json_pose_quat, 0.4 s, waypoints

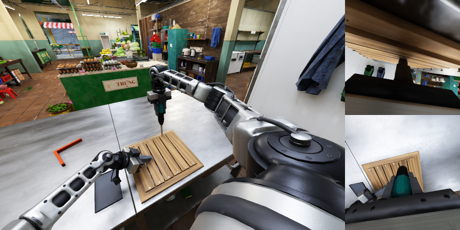R 518 -415 956, 0 0 -100, -29 -96 0, 32. L 436 -252 799, -10 -80 -60, 99 -12 0, 0. Base. Head -47 33. Camera 101 -65 1287, 57 -61 -54, -73 -68 0
{"right": {"position": [0.518, -0.415, 0.956], "rotation": [0.002, 0.989, -0.149, 0.001], "gripper": 0.032}, "left": {"position": [0.436, -0.252, 0.799], "rotation": [0.298, 0.669, 0.592, -0.336], "gripper": 0.000}, "base": [0.000, 0.000, 0.000], "head": [-0.818, 0.573]}

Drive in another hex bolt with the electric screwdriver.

{"right": {"position": [0.518, -0.415, 0.947], "rotation": [0.001, 0.989, -0.149, 0.002], "gripper": 0.000}, "left": {"position": [0.436, -0.251, 0.795], "rotation": [0.295, 0.670, 0.594, -0.334]}, "head": [-0.815, 0.574]}
